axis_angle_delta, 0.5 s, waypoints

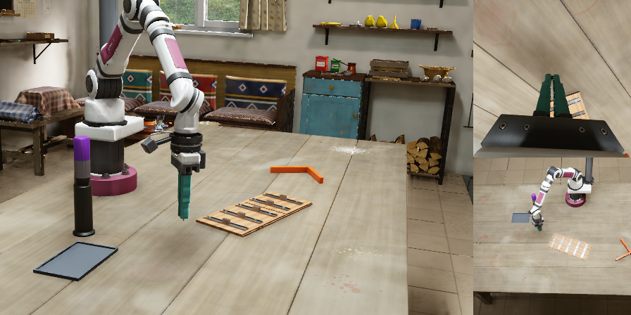R 337 -270 825, -1 -1 -100, -63 77 0, 5. Camera 752 -1339 1242, -26 93 -25, 96 28 4

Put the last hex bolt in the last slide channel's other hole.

position: 4.8 5.2 -0.4; rotation: 0.01 0.00 1.00 51.3; gripper: 0.0
